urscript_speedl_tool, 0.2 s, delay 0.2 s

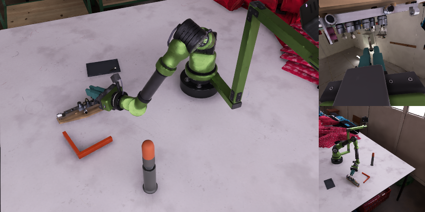R -262 760 855, -84 14 52, -53 0 -85, 11. Camera 858, -1 70 71, 100 1 0

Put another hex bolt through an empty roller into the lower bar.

speedl(in_tool([0.010, -0.001, 0.000, 0.00, 0.00, 0.00]), a=5)
rq_move(233)
